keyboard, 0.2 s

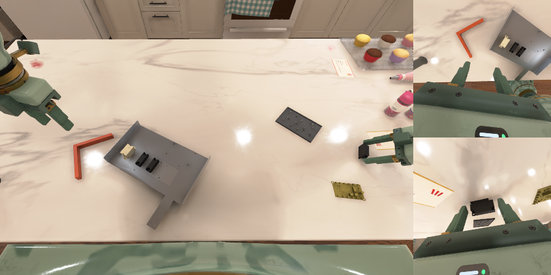R 553 576 305, -53 82 23, -40 0 -92, 68. L -353 356 266, 0 100 0, 97 0 -25, 54. Base. Head 0 58. Camera 600, 0 85 53, 100 0 0

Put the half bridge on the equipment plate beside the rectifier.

-
